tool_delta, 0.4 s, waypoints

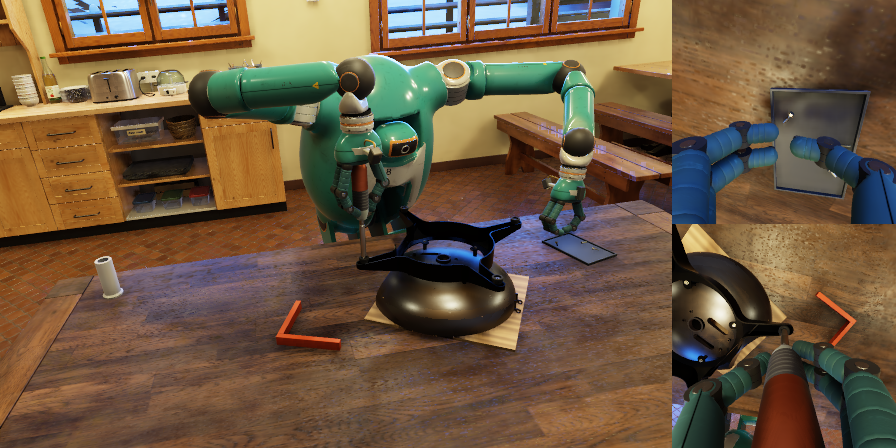R 22 350 853, 0 100 -1, -91 0 -41, 18, tips 0 -19 146, 12 16 146, -12 17 146. L 536 577 1123, -12 99 -11, 93 15 34, 9, tips 0 14 130, 12 -13 131, -12 -13 131. Base. Camera 614, -3 41 91, 100 8 0

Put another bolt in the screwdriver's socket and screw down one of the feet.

R501500501500500500485t500519492i500488495m500483493 L500500500500500500501t500500500i500499500m500499500 B500500500
